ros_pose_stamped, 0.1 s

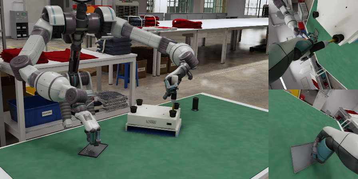R 915 -243 33, 0 7 -100, 100 4 0, 0, tips 24 50 133, 28 66 135, 9 55 85. L 951 209 253, 83 -31 -46, 43 88 19, 0, tips 84 -118 98, 31 -52 101, 7 -52 91. Base. Camera 2297 -789 715, -84 47 -26, 48 88 3
right_pose: {position: {x: 0.9151, y: -0.2430, z: 0.0328}, orientation: {x: -0.692, y: -0.722, z: -0.023, w: 0.023}}
right_gripper: {position: 0.0000}
right_thumb: {thumb_x: 0.0239, thumb_y: 0.0499, thumb_z: 0.1330}
right_index: {index_x: 0.0277, index_y: 0.0663, index_z: 0.1349}
right_middle: {middle_x: 0.0088, middle_y: 0.0546, middle_z: 0.0848}
left_pose: {position: {x: 0.9515, y: 0.2092, z: 0.2527}, orientation: {x: 0.240, y: 0.819, z: -0.037, w: 0.519}}
left_gripper: {position: 0.0000}
left_thumb: {thumb_x: 0.0839, thumb_y: -0.1181, thumb_z: 0.0978}
left_index: {index_x: 0.0309, index_y: -0.0523, index_z: 0.1009}
left_middle: {middle_x: 0.0066, middle_y: -0.0520, middle_z: 0.0908}
base: {forward: 0.0000, left: 0.0000, turn_left: 0.000}

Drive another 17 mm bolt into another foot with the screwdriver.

right_pose: {position: {x: 0.9148, y: -0.2433, z: 0.0326}, orientation: {x: -0.692, y: -0.722, z: -0.023, w: 0.023}}
right_gripper: {position: 0.0006}
right_thumb: {thumb_x: 0.0240, thumb_y: 0.0511, thumb_z: 0.1325}
right_index: {index_x: 0.0276, index_y: 0.0645, index_z: 0.1340}
right_middle: {middle_x: 0.0089, middle_y: 0.0546, middle_z: 0.0853}
left_pose: {position: {x: 0.9513, y: 0.2086, z: 0.2534}, orientation: {x: 0.239, y: 0.819, z: -0.038, w: 0.521}}
left_thumb: {thumb_x: 0.0829, thumb_y: -0.1183, thumb_z: 0.0984}
left_index: {index_x: 0.0314, index_y: -0.0530, index_z: 0.0947}
left_middle: {middle_x: 0.0072, middle_y: -0.0540, middle_z: 0.0849}
base: {forward: 0.0000, left: -0.0001, turn_left: 0.000}
